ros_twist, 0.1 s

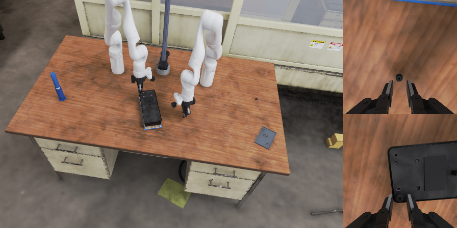R 308 -104 852, 0 -1 -100, 97 25 0, 26. L 406 207 809, 0 0 -100, -91 -42 0, 26. Camera 1488 197 2151, -62 -4 -79, -14 99 5

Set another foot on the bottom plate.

right_twist: {linear: {x: 0.000, y: 0.000, z: 0.000}, angular: {x: 0.00, y: 0.00, z: 0.00}}
right_gripper: {position: 0.026}
left_twist: {linear: {x: -0.002, y: 0.010, z: -0.040}, angular: {x: 0.00, y: 0.00, z: 0.00}}
left_gripper: {position: 0.026}
